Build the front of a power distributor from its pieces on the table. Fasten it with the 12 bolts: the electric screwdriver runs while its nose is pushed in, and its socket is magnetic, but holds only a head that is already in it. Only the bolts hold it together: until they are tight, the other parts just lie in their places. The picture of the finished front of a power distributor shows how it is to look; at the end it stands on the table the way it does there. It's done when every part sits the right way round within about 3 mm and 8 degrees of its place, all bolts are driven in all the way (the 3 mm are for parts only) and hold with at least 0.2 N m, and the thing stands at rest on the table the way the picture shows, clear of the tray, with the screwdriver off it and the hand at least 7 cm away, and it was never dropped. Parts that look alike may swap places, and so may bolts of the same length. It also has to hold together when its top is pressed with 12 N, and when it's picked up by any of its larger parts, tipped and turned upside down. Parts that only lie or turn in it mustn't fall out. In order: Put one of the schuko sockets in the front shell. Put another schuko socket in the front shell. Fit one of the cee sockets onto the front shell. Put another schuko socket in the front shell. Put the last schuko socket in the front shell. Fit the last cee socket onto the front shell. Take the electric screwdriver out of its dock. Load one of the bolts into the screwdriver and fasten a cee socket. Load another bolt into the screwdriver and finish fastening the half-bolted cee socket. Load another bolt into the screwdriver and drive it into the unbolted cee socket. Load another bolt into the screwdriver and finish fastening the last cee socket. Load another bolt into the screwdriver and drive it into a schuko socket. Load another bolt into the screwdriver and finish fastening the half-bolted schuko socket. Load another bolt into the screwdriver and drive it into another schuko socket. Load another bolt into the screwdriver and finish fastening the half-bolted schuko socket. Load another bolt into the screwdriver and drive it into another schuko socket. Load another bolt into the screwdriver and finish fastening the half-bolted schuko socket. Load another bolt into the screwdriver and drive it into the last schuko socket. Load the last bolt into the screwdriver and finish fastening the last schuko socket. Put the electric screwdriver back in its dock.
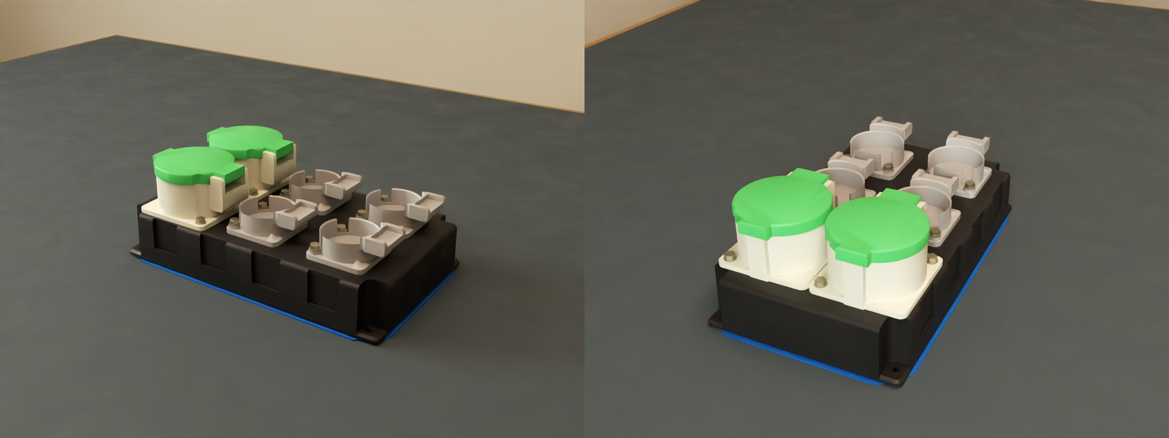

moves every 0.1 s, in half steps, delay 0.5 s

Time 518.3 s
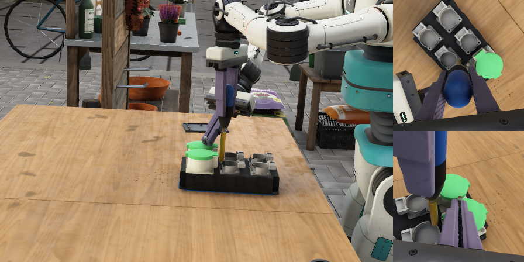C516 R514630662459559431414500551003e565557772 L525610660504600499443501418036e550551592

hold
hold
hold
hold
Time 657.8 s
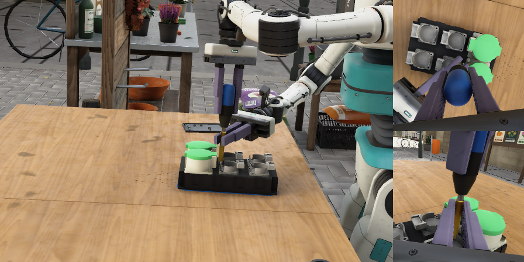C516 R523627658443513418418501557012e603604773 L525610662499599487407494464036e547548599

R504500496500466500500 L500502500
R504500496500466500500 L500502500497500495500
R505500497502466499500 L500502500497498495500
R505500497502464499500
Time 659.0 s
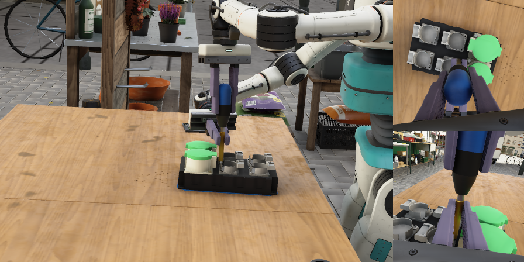C516 R526627658520511403402500480012e579594751 L524610663504599486407499464036e546546601

R502500499500498500500
hold
hold
hold
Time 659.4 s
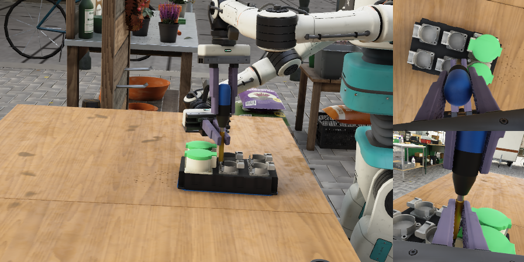C516 R526627658529512405404500471012e571584738 L523610662505599486407500464036e546546601

hold
hold
R501500497502500499514
R501500497502500499512
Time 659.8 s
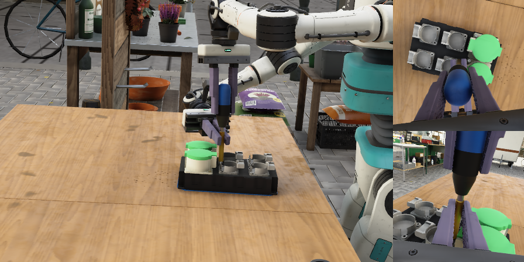C516 R526627658529512405404500471012e571582736 L523610663505599486407500464036e546546601

hold
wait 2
R500502500
hold
hold
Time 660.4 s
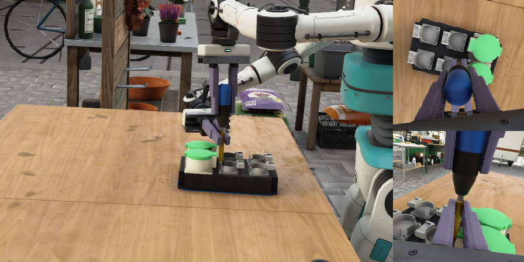C516 R526627658529512405404500471012e571583736 L523610663505599486407500464036e546546601

hold
hold
hold
hold
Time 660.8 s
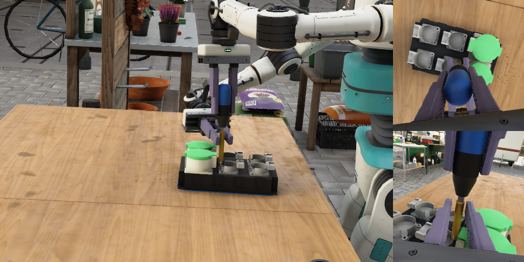C516 R526627657530512405405501470024e571583737 L523610663505599486407500464036e546546601

hold
hold
hold
hold
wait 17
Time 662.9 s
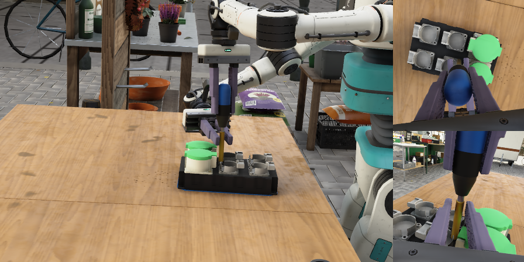C516 R526627657529512405404501470024e571583737 L524610663505599486407500464036e546546601

hold
hold
hold
hold
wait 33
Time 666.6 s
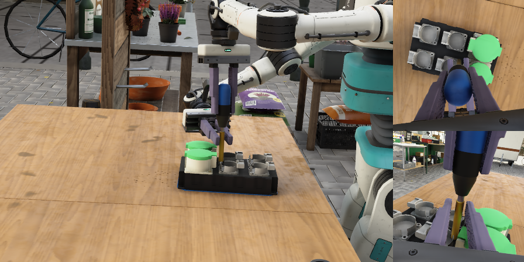C516 R526627657529512405404501470024e571583737 L523610663505599486407500464036e546546601

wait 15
R498502501500504500500
R498502501500510500500
R498502501500518500500
R497500499501528497500
R496500500501534497500
R496498502499536498500
R496498500498536496500
R496500500500536496500
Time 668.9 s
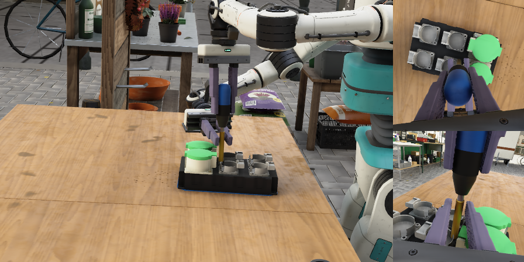C516 R526627657525513404403501475024e574587743 L523610663505599486407500464036e546546601

R496500500501536497500
R496500500501534497500
R494500501499534498500
R495500503499536498500
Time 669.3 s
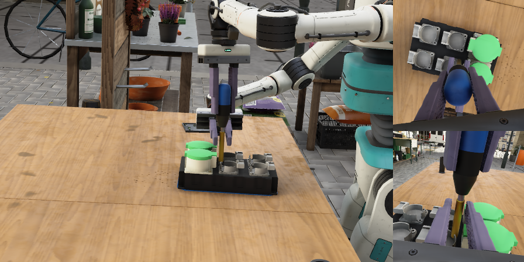C516 R525627657500513401400503500024e586599759 L524610663505599486407500464036e546546601

R496502502501536497500
R496498500501534497500
R495494498499532498500e452454537
R495496503499534498500e429440528
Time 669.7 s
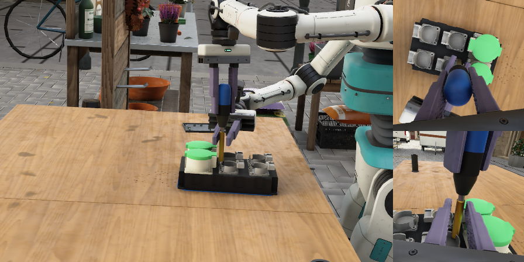C516 R524627657475514404404505526024e598604767 L524610663505599486407500464036e546546601

R493502508501536497500
R495506507503536496500
R496502504503536496500
R496502504503536496500
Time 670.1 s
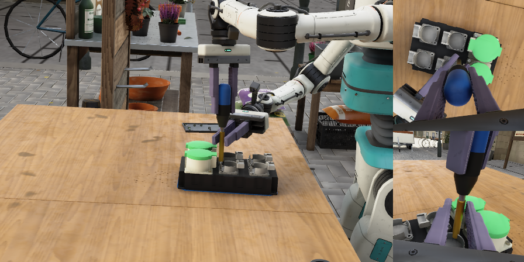C516 R523627657451515414414507550024e602604773 L524610663505599486407500464036e546546601

R496502506501536497500
R496500504501536497500
R496500504501536497500
R497500504501536497500
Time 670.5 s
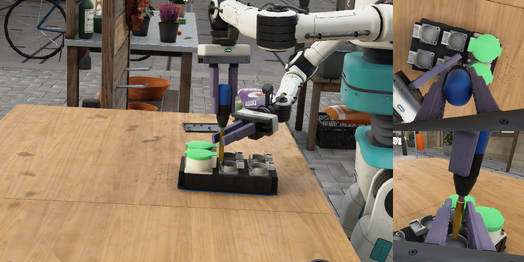C516 R522627658430517430430508571024e592596775 L524610663505599486407500464036e546546601

R498500505501536497500e515524435
R500500504501530497500
R499500503502522499500
R499502503502512499500
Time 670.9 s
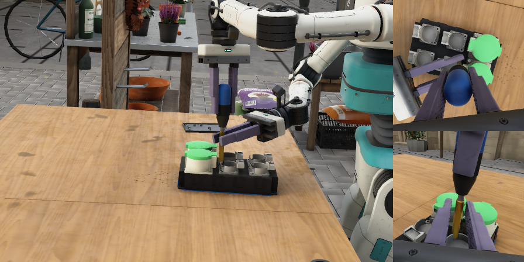C516 R521627659415519451452509587024e594602766 L524610663505599486407500464036e546546601

R498500501500504500500
R500500500
R500500500500500500476
hold
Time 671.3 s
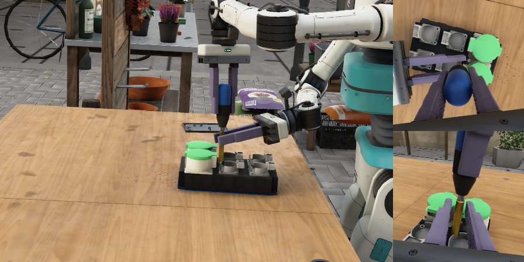C516 R521627660406521473474509596024e597607753 L524610663505599486407500464036e546546601

hold
hold
hold
hold
hold
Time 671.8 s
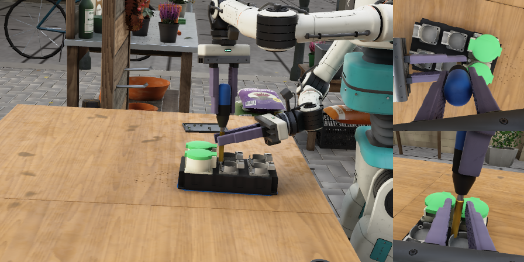C516 R521628661405522476478508597024e598608750 L524610663505599486407500464036e546546601

hold
hold
hold
hold
hold
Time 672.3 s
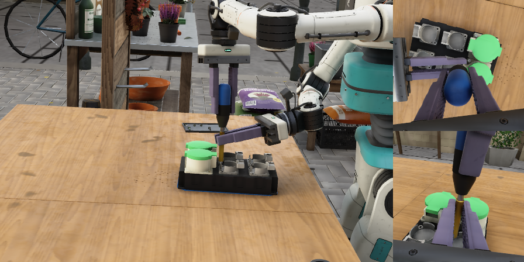C516 R521628661405522476478508597012e598608750 L524610663505599486407500464036e546546601

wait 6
R499500498500494500500
R501500497500484500500 L502502499500500496500
R500500496500474500500
R500500496498468501500 L502502499500500496500
R499500494498466501500 L501502497500500496500
R499500494500466500500 L501502497502500495500
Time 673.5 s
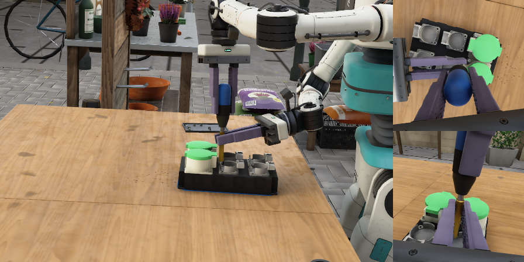C516 R521628661405522476477508597012e598608750 L524610663505599486407500464036e546546601

R499500494500466500500 L501502497502500495500
R502500495500466500500 L501502497502500495500
R502498495498466501500
R502498495498466501500 L501502497502500495500
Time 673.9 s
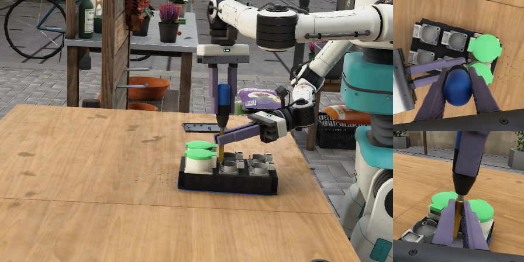C516 R521628660412521456457509590012e595604760 L523610663506599486407501464036e546546601

R502498495500466500500
R502498495500466500500 L501502497503498496500
R504498494498466501500 L501502497503500496500
R504498494498466501500 L501500497503500496500
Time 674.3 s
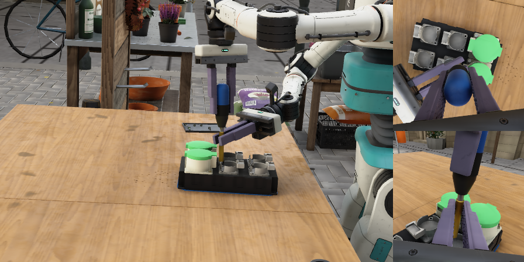C516 R521628659427521435435508576012e591597772 L523610662508599487407503464036e546546601

R504498494500466500500 L501500497503500496500
R504498496500466500500
R504500496498466501500 L504502498501500497500
R504500496498466501500 L504502498501500497500
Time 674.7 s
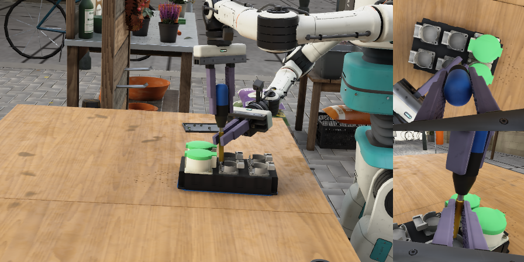C516 R522628658448521417417508555012e589592778 L522610662510599489407505463036e546547600

R504500496500466500500 L503502496503500496500
R503500496500466500500 L501502497503500496500
R503500496500466500500 L504502498503500496500
R504500496500466500500 L504502498
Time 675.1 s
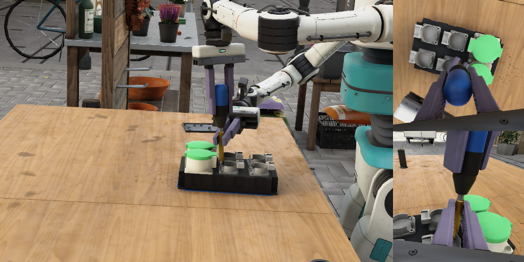C516 R523628657472521406405508530012e593597775 L522610661511599490407506464036e547547599

R504500498500466500500 L503502496504500498500
R504500498502468499500
R504500498502472499500 L501502497504500498500
R504500498500478500500
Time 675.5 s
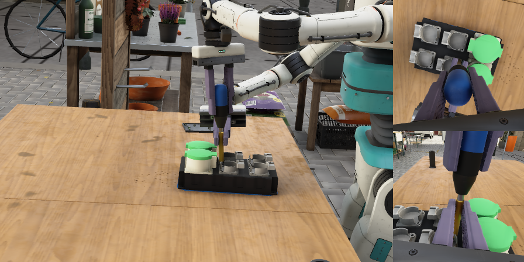C516 R524627657498520402400508504012e586595767 L522610661511599492407507464036e547547598

R504500498502488499500 L502502499
R501500497502494499500
hold
R501500497
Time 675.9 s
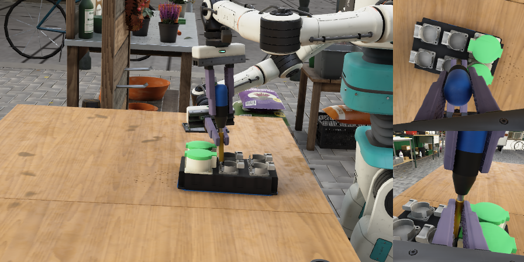C516 R525627657523519405403508478012e575588752 L522610660511599493407508464036e547547597

hold
hold
L502502499503500496500
hold
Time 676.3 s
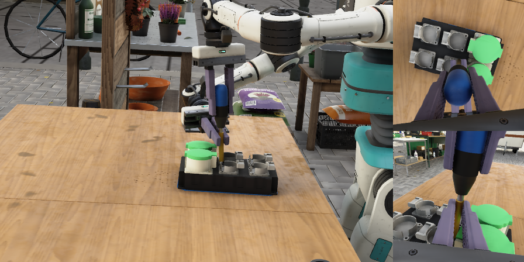C516 R525627657531519407405507470012e570582740 L522610660511599493407507464036e548547597

R501500497499502498514 L502500499
R501500497499502498512 L503500501501500497500
hold
L501502502500500496500
L502502504498500496500
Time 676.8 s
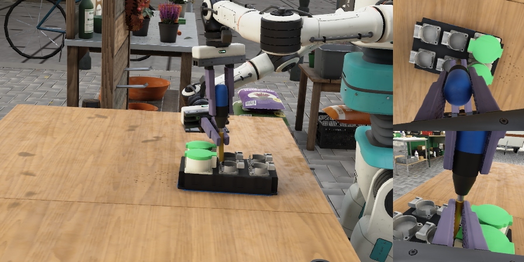C516 R525627657531520407405508470012e570582739 L522610660511599494407508464036e548547596

R501502502502500499500
L503502501499500498500
L503502501
hold
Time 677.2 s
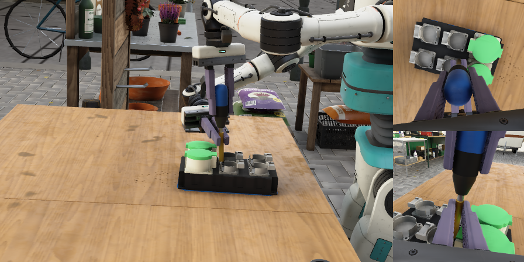C516 R525627657530519407405508471015e570582740 L522610660511599493407507464036e548547597

R498500501
hold
hold
hold
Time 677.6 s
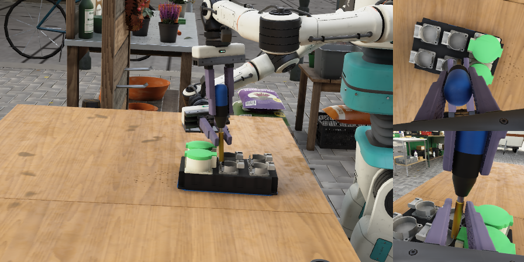C516 R526627657530519407405508471024e570582741 L522610661511599492407507464036e547547598

hold
hold
hold
hold
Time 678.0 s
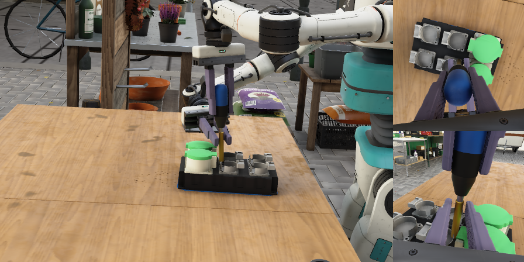C516 R525627657530519407405508471024e570582741 L522610661510599492407507464036e547547598

hold
hold
hold
hold
hold
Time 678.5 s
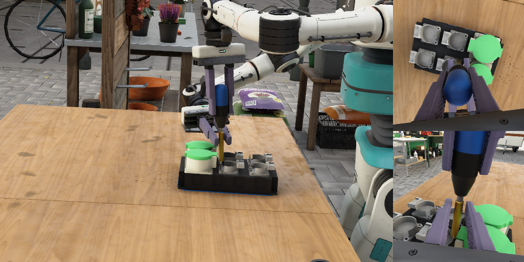C516 R525627657530519407405508471024e570582741 L522610661511599492407507464036e547547598

hold
hold
hold
hold
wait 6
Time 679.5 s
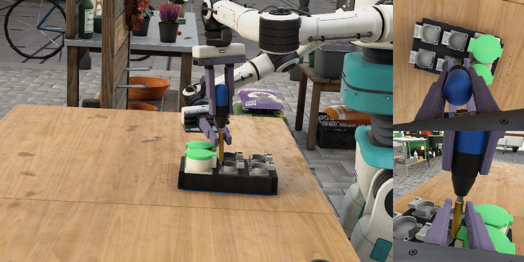C516 R525627657530519407405508471024e570582741 L522610661511599492407507464036e547547598

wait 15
R500500500500502500500
R498500501497510499500
R496502502496518500500
R496502502497528499500
R496500500500534500500
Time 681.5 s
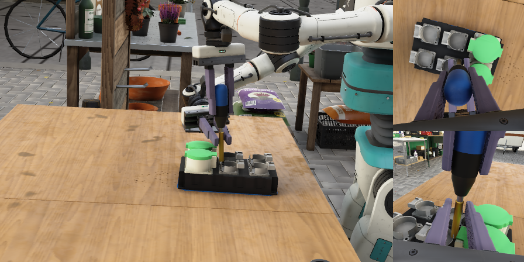C516 R525627657530519407405508471024e570582741 L522610661511599492407507464036e547547598

R496498502502536499500
R496498500502536499500
R497500499502536499500
R496500500502536499500
